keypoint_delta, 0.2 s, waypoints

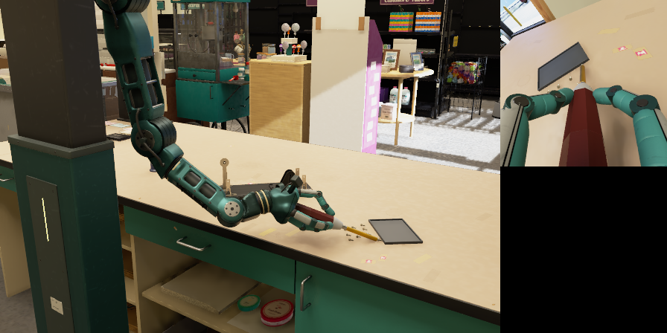R 187 491 1167, 92 40 -4, -36 79 -50, 24, tips 0 -21 151, 18 11 151, -16 9 152. Base. Camera 543, 0 28 96, 100 1 0

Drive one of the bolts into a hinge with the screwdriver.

R499500500496511490506490511t498525486i475490486m524477480 B500500500
